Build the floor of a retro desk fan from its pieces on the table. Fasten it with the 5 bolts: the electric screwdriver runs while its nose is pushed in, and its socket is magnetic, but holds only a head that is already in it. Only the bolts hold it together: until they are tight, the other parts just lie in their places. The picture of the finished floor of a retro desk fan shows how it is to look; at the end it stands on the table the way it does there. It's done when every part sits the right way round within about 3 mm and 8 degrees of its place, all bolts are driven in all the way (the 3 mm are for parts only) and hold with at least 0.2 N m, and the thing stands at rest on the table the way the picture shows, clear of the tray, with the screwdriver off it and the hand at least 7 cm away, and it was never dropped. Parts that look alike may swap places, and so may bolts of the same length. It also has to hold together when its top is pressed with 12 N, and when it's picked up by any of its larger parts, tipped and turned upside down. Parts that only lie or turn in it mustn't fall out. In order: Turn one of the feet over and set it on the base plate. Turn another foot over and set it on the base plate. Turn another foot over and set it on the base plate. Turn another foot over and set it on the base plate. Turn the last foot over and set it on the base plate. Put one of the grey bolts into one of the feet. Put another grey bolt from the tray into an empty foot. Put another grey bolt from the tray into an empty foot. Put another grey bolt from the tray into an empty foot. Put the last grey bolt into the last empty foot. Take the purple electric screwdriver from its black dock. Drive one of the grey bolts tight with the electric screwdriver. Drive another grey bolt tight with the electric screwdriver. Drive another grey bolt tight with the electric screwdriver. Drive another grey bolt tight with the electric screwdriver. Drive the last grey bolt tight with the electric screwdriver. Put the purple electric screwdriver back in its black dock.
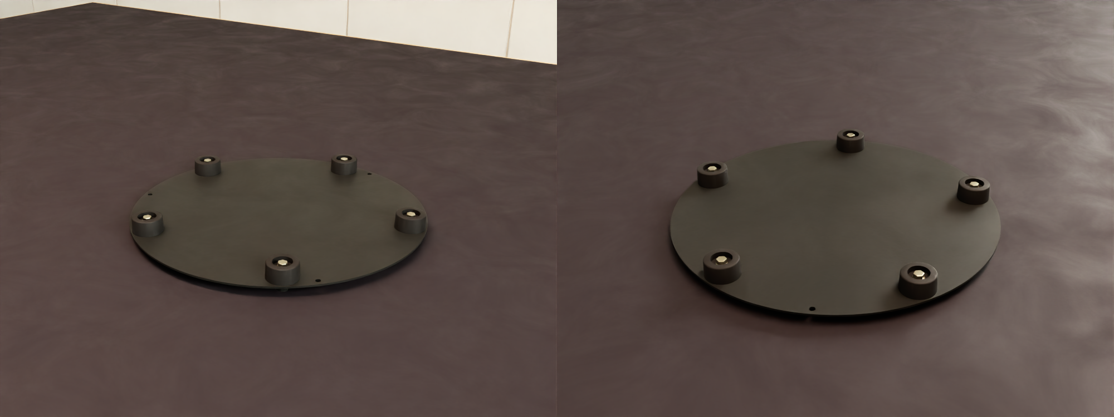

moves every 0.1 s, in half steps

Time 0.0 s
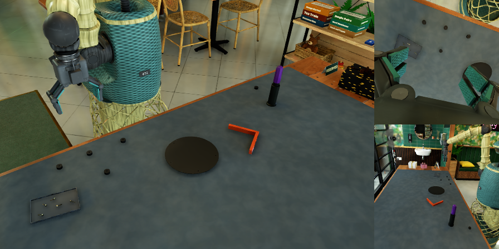C538 R423629445500600500581500558112e407524555

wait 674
R500500500500500500460
R502506501503504502460
R503514502508508506460
R509528501515514510460
R513544502523520513462
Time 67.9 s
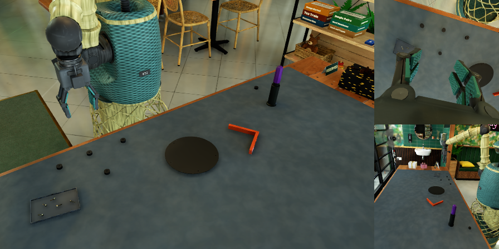C538 R424633446496600507585500553071e412526551

R516558501530528516500
R516566501538534519500
R518570498542536516500
R518572495541534514500
R517572497544536510500
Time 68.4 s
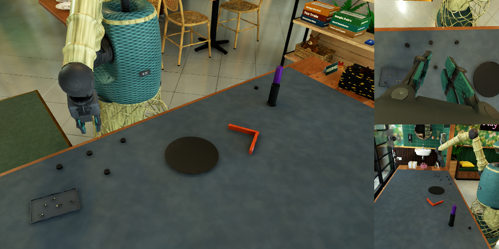C538 R428651445489590543597500524032e429540525

R516572498544536506500
R513574499545536504500e505578390
R509576497545536501500
R511576495546536497500
R512576496543536493500
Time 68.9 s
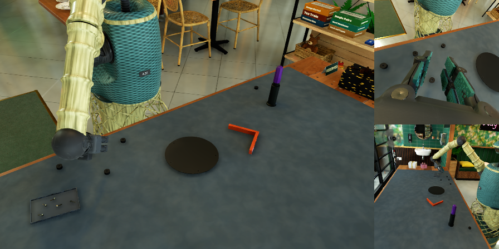C538 R432671444508563578600500490032e429561495

R508578498543536490500e466588407
R507576497541534489500e447586414
R506568499534530489500e421572425
R504554498524524490500e411556442
R503536499514516493500e429538462
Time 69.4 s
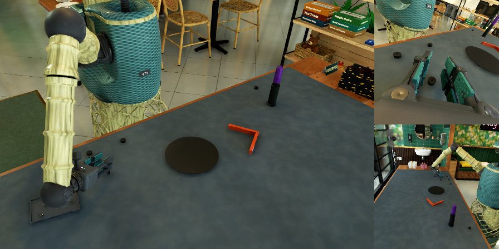C538 R434691443535531588593501463032e412583473

R504522501508510496500e451520479
hold
R502502501
hold
hold
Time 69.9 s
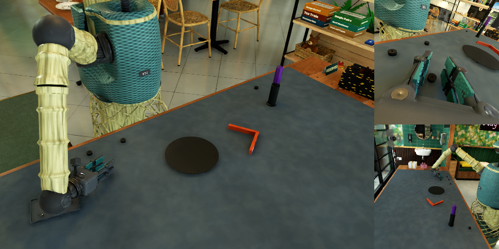C538 R434694443540527588591500459032e407586470

hold
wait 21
R499500502
R499504502
R500510500
R500516500
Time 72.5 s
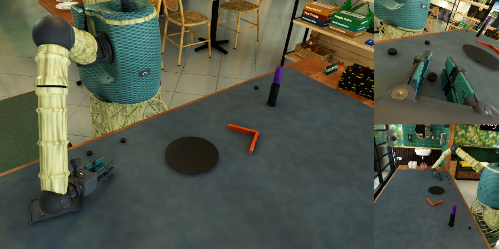C538 R434695443540528588591500459032e406587470

R502516501
R502512501
hold
hold
R500500500500500500481
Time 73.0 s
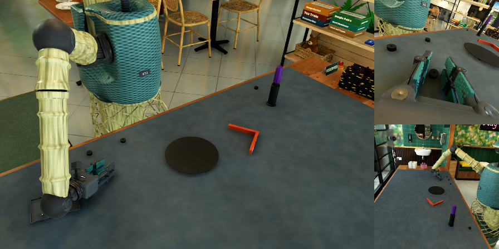C538 R434698443540527588591500459032e407588469

hold
hold
hold
hold
R499498502500500500493
hold
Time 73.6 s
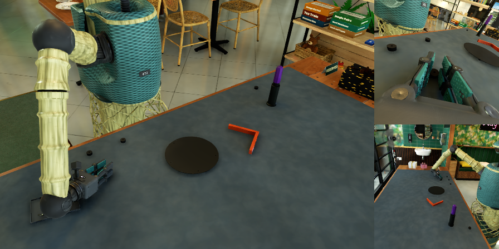C538 R434698443540527588591500459020e406589469

hold
R502500501
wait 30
Re484498499
Re459498496
Re446500495
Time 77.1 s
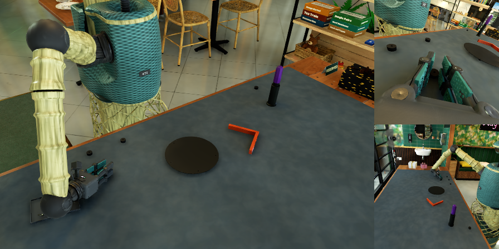C538 R434698443540527588591500459020e402589468

Re443502495
Re440504496
Re442508497
Re443508498
R502494501497500501500e461500500
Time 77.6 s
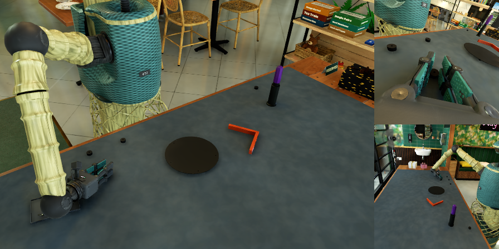C538 R434698443540527588591500459020e387590467

R503490502496500502500
R513482506486500507500
R523476513473500511500
R533476520462500517500
R540482523453500523500
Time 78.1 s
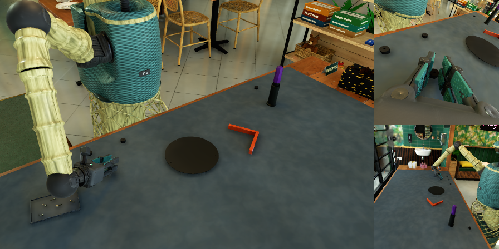C538 R440693446536550579591500458020e389577475

R545488523447500525500
R544494525447500525500
R542498524447500525500
R542502524447500525500
R542504524447500525500
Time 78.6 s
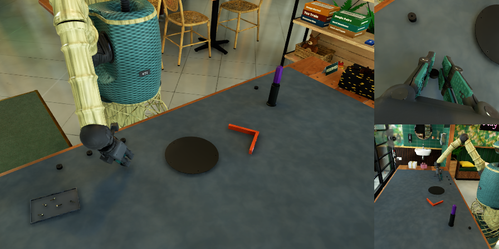C538 R452693453519588543591500458020e410552499

R542508524447500525500
R541512521447500525500
R539516517448500523500
R532520514458500520500e605494591
R525520512468500515500
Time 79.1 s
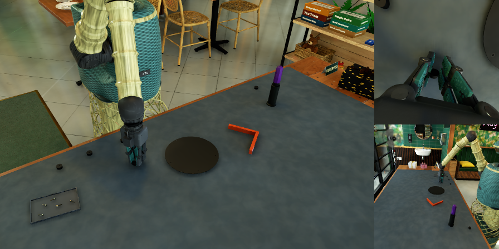C538 R461697457501600502591500458020e441544527

R515518506481500507500
R508512503493500503500
hold
R500502500500500500514
R500500500500500500512
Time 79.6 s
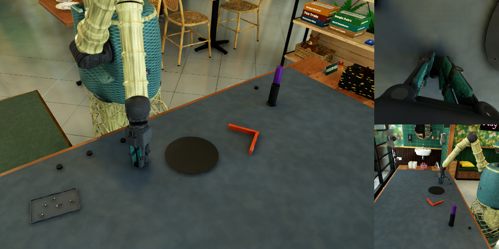C538 R463700458497600494591500458031e449545532

hold
hold
R502500501
hold
hold
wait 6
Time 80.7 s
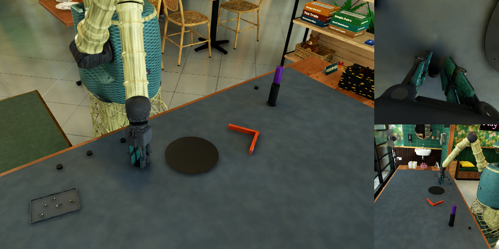C538 R463700458497600494591500458032e449546532

R500496500508500496500
R500494500517500492500
R498492496531500487500
R497490493542500480500
R496490492549500478500
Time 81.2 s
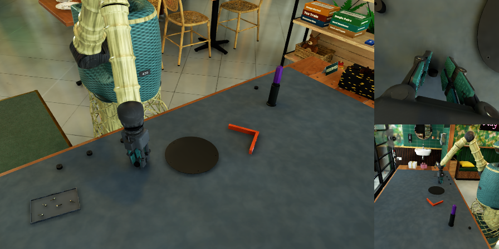C538 R463698458507599515591500458032e434546518

R496492492553500475500
R496492492553500475500
R494492491553500475500
R495494489554500474500
R497496486554500474500
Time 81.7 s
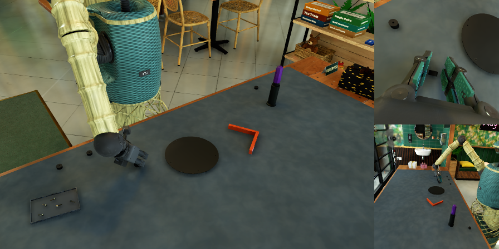C538 R462695455527576560591500458032e409560490

R496500485553500475500
R496502488553500475500
R494504491552500477500
R494506491549502478500
R496504492537502481500
